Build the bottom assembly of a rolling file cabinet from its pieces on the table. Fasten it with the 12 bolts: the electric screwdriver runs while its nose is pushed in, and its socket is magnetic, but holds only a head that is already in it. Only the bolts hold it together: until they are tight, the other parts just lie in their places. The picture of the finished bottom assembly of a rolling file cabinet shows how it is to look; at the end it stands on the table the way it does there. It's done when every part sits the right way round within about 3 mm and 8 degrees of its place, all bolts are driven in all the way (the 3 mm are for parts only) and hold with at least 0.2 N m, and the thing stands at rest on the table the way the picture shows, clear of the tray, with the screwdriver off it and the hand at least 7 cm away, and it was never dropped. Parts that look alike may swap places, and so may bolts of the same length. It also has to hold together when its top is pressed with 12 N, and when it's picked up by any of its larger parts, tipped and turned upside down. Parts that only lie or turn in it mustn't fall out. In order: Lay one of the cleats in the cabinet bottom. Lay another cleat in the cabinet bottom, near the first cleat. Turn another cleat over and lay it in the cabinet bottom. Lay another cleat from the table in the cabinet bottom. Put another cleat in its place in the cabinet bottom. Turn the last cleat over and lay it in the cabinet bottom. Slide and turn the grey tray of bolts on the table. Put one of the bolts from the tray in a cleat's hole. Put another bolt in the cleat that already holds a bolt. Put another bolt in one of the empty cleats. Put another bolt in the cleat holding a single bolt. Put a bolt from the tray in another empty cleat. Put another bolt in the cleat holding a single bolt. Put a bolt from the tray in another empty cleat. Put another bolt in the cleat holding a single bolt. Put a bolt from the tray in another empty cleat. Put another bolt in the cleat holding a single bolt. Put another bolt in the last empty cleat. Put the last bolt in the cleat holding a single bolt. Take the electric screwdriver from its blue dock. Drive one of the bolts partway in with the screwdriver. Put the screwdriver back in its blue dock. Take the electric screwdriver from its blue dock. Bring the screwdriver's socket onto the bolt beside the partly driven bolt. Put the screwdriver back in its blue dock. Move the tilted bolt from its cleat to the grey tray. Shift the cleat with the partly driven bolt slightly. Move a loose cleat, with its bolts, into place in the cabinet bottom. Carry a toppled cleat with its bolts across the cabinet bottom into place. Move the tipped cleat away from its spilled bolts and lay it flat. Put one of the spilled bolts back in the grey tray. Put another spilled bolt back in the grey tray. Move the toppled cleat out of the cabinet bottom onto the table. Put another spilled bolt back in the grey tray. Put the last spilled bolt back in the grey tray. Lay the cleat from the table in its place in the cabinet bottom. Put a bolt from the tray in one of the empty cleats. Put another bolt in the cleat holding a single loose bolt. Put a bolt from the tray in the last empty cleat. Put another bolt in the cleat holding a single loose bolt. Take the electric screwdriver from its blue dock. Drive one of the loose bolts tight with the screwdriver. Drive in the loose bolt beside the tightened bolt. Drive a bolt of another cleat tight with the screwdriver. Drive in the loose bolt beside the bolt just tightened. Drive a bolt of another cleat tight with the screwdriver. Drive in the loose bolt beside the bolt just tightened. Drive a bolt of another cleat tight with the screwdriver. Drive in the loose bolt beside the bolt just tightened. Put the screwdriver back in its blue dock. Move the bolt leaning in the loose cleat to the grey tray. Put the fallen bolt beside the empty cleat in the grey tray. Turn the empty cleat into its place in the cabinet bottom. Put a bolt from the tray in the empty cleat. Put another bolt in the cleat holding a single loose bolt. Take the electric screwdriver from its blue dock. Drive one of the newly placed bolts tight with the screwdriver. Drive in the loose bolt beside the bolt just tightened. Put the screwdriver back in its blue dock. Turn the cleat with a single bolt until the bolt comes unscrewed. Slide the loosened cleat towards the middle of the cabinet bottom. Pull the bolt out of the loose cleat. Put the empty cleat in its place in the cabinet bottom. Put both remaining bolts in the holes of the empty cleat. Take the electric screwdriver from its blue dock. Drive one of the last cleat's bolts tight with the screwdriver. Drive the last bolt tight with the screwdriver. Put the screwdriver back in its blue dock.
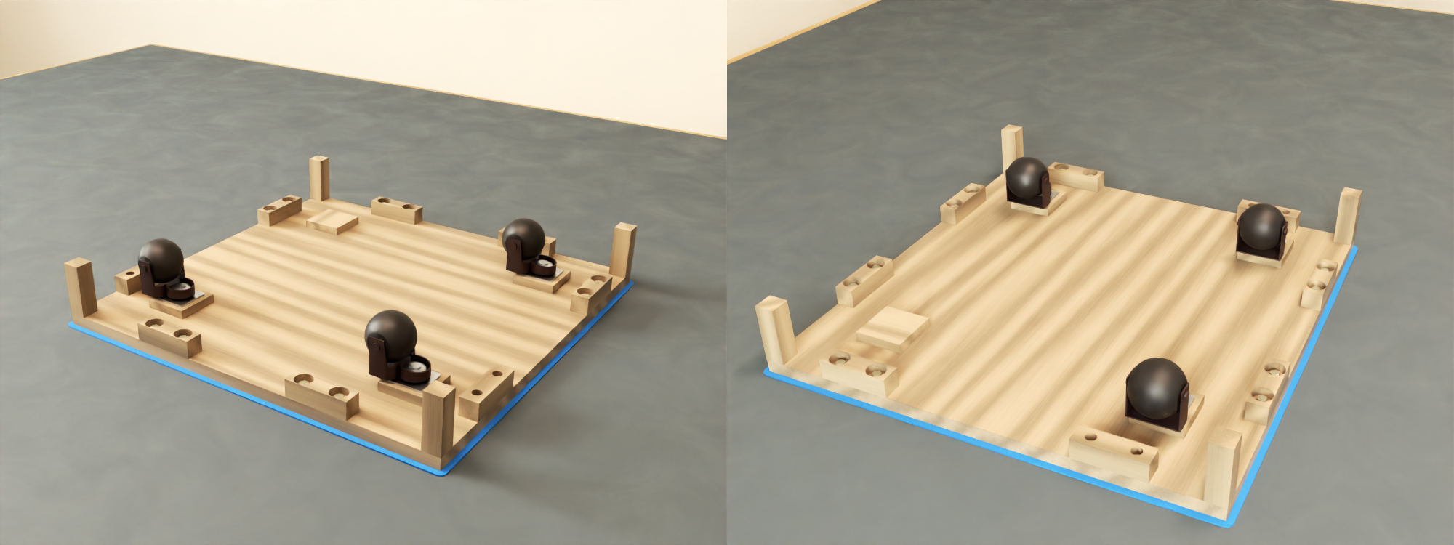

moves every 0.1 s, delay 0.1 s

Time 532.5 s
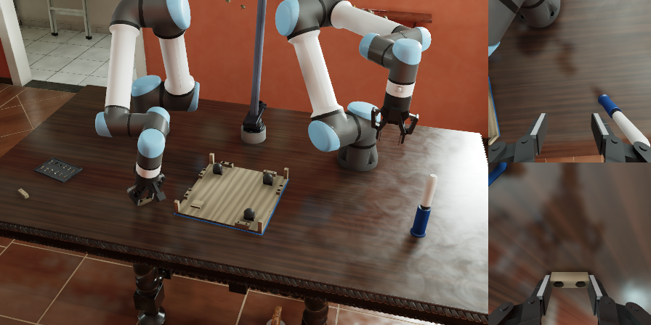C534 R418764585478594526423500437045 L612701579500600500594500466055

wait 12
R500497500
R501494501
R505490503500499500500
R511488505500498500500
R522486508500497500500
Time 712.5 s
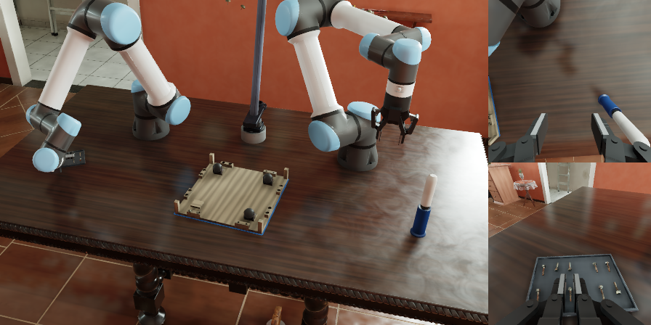C534 R331758642480550584597501523010 L612701579500600500594500466055

R497504517
R496505518
R497505515
R498506510
R498507506
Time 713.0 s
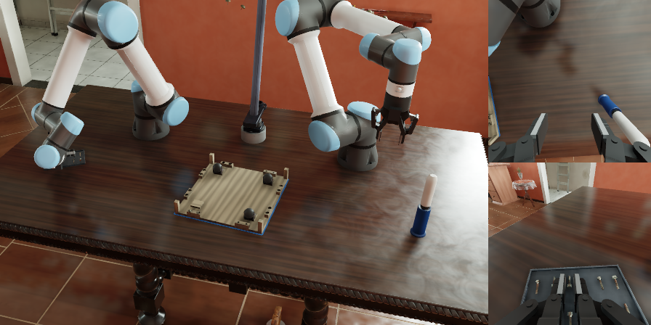C534 R329761650480550584597501523010 L612701579500600500594500466055

R499506503
R500504501
hold
hold
hold
R500500500500500500490
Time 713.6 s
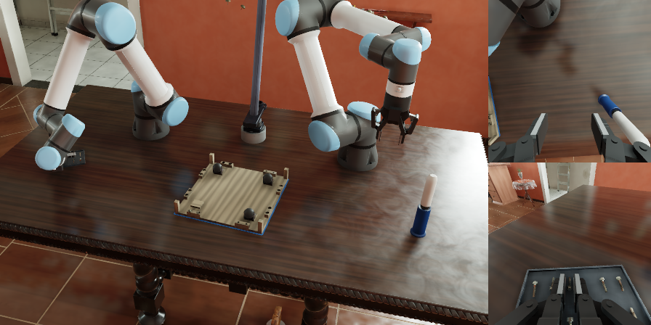C534 R329763651480550584597501523010 L612701579500600500594500466055

hold
hold
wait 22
R500499500
R500496500
R502493499499499500500
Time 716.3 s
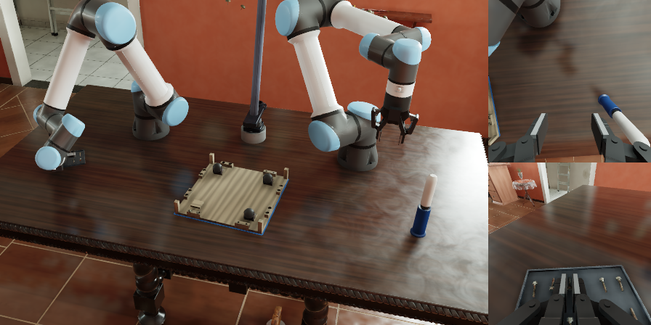C534 R329762651480550584597501523006 L612701579500600500594500466055

R508490498497498499500
R516488496495496498500
R526485494492494498500
R537486492489492497500
R544487490487491495500
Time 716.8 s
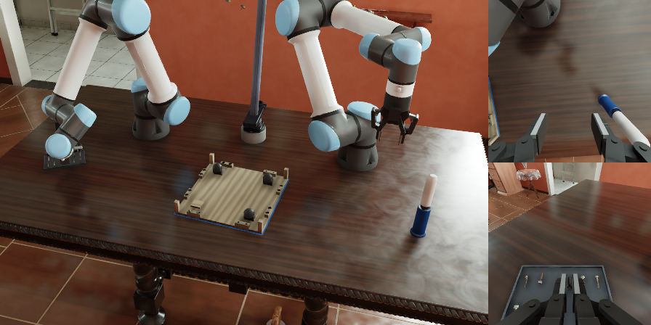C534 R340755648474561575595501532006 L612701579500600501594500466055

R547489489486490494500
R548489489485490493500
R548491490485490492500
R549492490486490492500
R550493489486489491500
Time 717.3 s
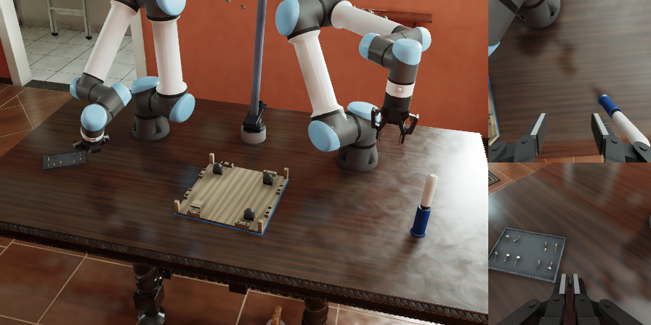C534 R366750642470580551587501550006 L612701579500600501594500466055

R551493488486489490500
R550493487487490490500
R551494487487490489500
R551496488488489488500
R550497487488489488500
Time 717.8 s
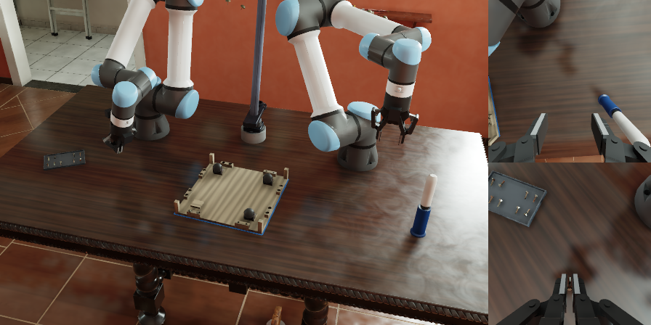C534 R394747635477594524574501567006 L612701579500600501594500466055

R550499487488490487500
R552500487489490486500
R552500487490489486500
R551501487490489486500
R551502488490489486500
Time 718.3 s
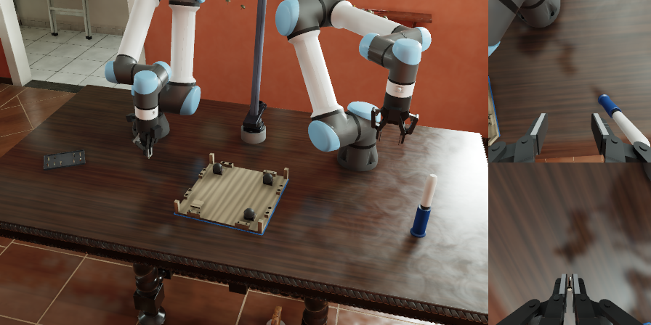C534 R421746628496600502559500580006 L612701579500600501594500466055

R552505488491489485500
R552507488491490485500
R552507488492490485500
R549507489493490485500
R544506490494491486500
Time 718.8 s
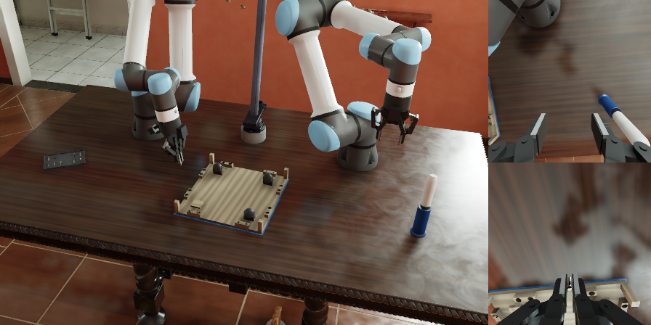C534 R449749622521597490542500591006 L612701579500600500594500466055

R536505492495492488500
R524503494497495491500
R515502496498497494500
hold
hold
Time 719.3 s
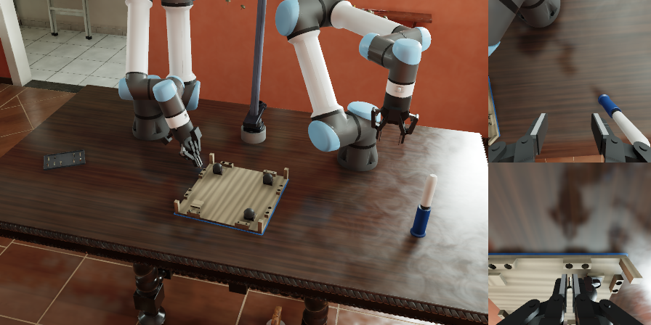C534 R461751619535593487534501594006 L612701579500600500594500466055

hold
hold
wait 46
R500501500
R500503500
R500505500
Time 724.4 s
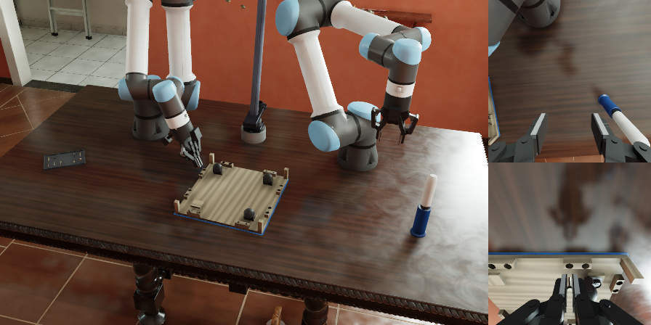C534 R461752619535593487534500594006 L612701579500600500594500466055

R500506500
R500506499
R500506499
R500506500
R499506500
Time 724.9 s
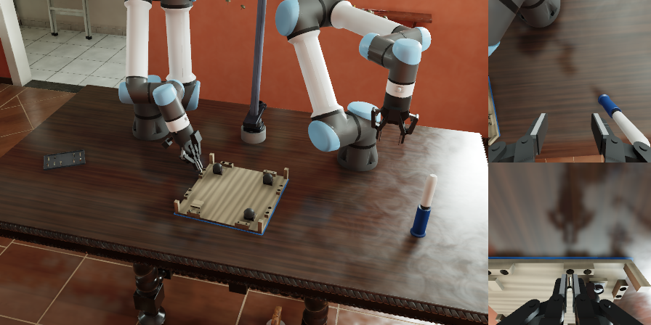C534 R461755619535593487534500594006 L612701579500600500594500466055

R499506499
R500506500
R500506501
R500505500
R501504500
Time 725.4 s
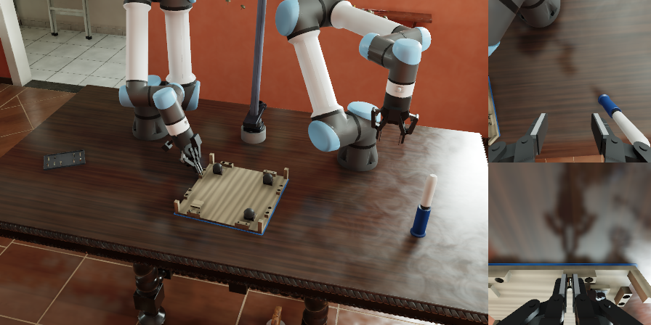C534 R461758619535593487534500594006 L612701579500600500594500466055

R501502501
R500500500
R500501500
hold
hold
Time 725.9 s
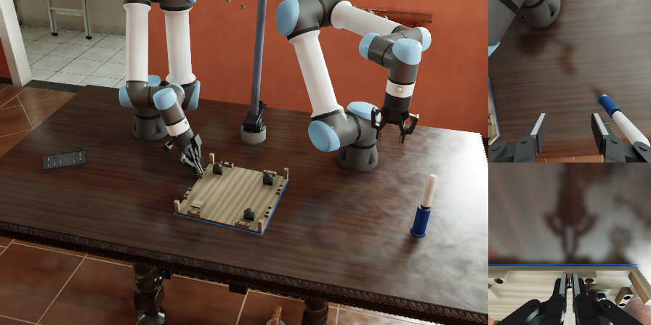C534 R461758619535593487534500594006 L612701579500600500594500466055

hold
hold
hold
hold
hold
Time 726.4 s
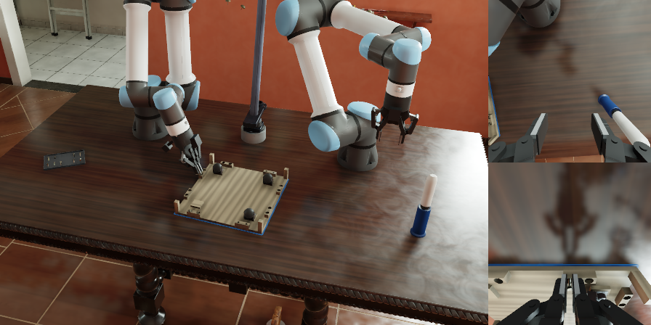C534 R461758619535593487534501594006 L612701579500600500594500466055

R500502500
R500503501
hold
hold
hold
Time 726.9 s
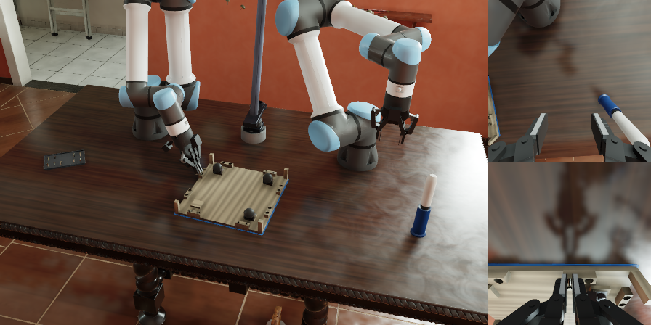C534 R461758619536592486534501594006 L612701579500600500594500466055

R501503500
R500503499
R500500500500500500500
hold
hold
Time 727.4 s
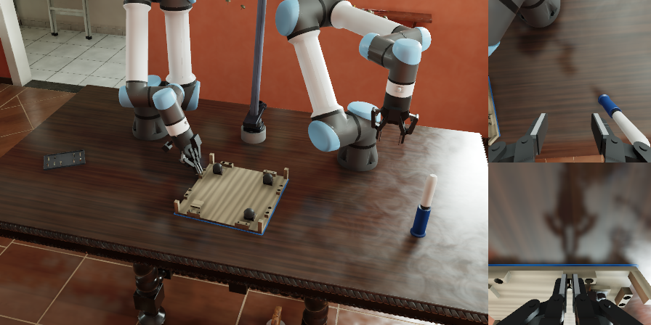C534 R461758619535593487534501594006 L612701579500600500594500466055

hold
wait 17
R499500501
R499501502
R499501501
R499501499
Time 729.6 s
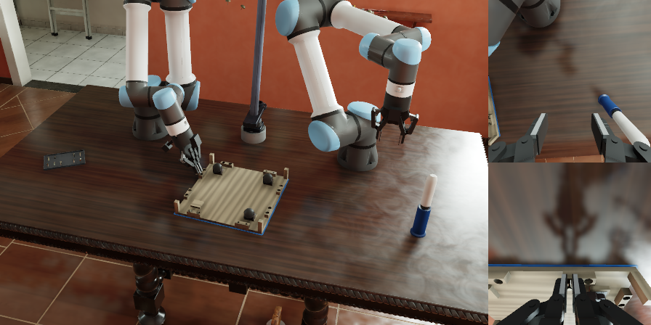C534 R461758619536592486534501594006 L612701579500600500594500466055

hold
R501500498
R502500499
R503500501
R502500502
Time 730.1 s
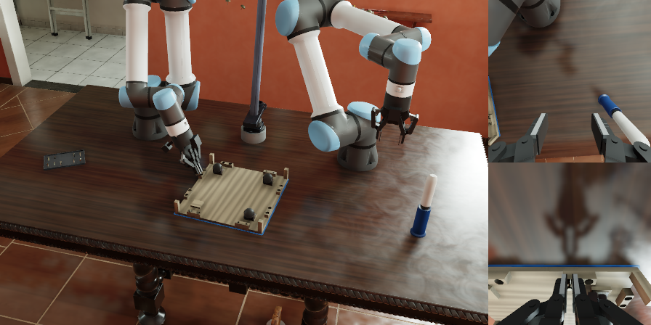C534 R461758619535593486534501594006 L612701579500600500594500466055

R500500502
R498500502
R497500501
hold
R501500499
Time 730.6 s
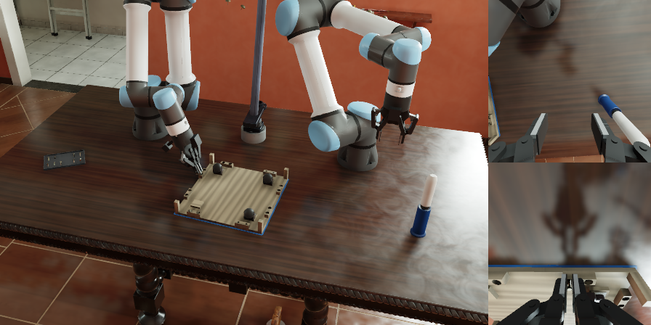C534 R461758620536593486534501594006 L612701579500600500594500466055

R501501498
hold
hold
R501500500
hold
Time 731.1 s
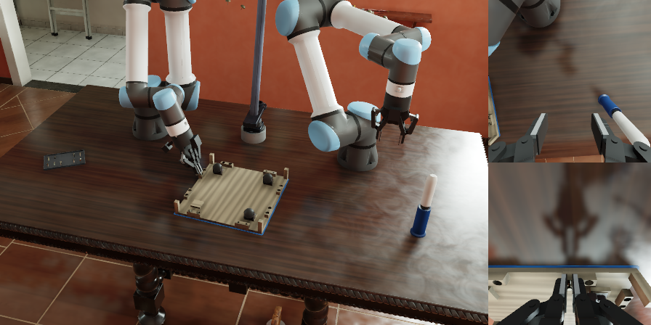C534 R461758619535593486534501594006 L612701579500600500594500466055

hold
hold
hold
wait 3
R500500500500500500514
R500500500500500500505
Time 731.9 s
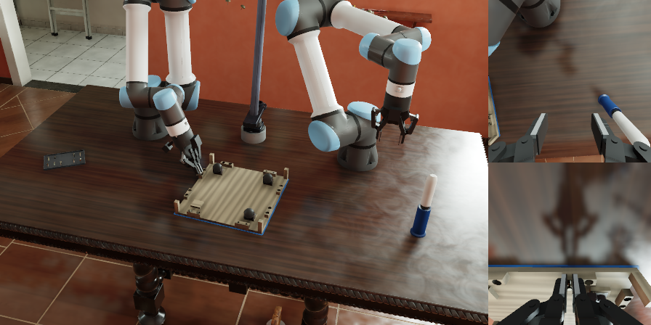C534 R461758619535593486534501594006 L612701579500600500594500466055

hold
hold
hold
hold
hold
